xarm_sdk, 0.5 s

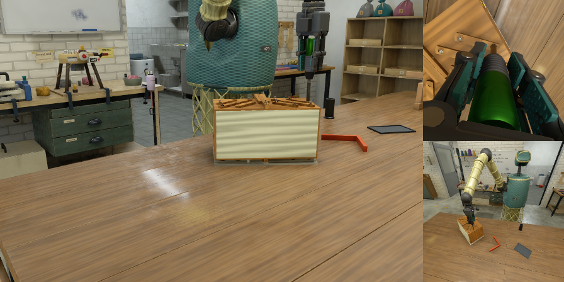R 792 -363 287, 0 1 -100, 99 16 0, 29. Base. Camera 1552 -1230 387, -79 54 -29, 56 83 -1
arm.set_servo_cartesian([792.0, -362.8, 286.8, -179.9, -0.8, 99.0])
arm.set_gripper_position(221)
base.move(0.0, 0.0, 0.0)

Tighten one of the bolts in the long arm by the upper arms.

arm.set_servo_cartesian([792.8, -364.8, 281.5, -180.2, 0.0, 99.0])
arm.set_gripper_position(8)
